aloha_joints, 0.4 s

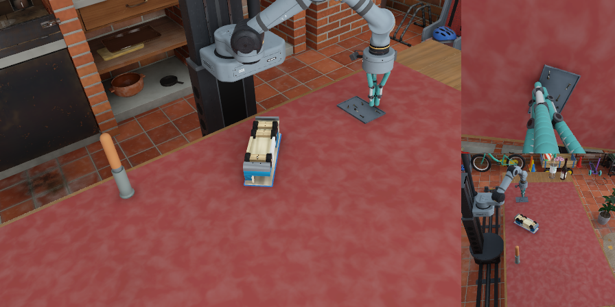R joints 6 -58 48 85 -15 54 -23, 479 328 25, 0 0 -100, 88 -47 0, 5. Torso joints 673. Base. Camera 1436 -639 906, -72 29 -63, 46 88 -13
[0.098, -1.017, 0.842, 1.487, -0.255, 0.946, -0.410, 0.04, 0.673, 0.000, 0.000, 0.000]

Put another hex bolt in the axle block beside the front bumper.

[0.116, -1.022, 0.792, 1.516, -0.262, 0.971, -0.431, 0.00, 0.673, 0.000, 0.000, 0.000]
